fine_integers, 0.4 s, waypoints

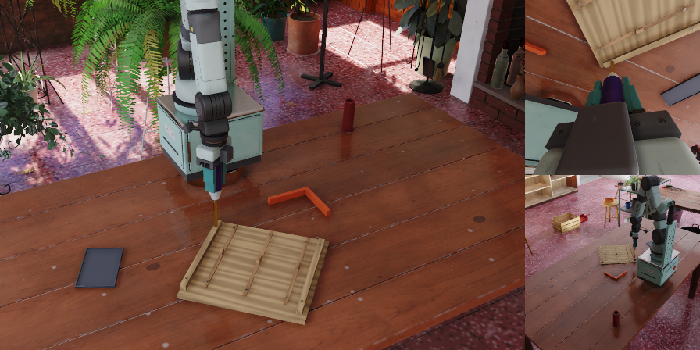R 291 -124 164, 0 -1 -100, 56 -83 1, 35. Camera 1553 -698 1068, -73 42 -54, 48 88 2
29058,-12380,16358,29985,9113,29,3545

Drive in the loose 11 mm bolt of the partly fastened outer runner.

28978,-12330,16793,30024,9112,7,2545
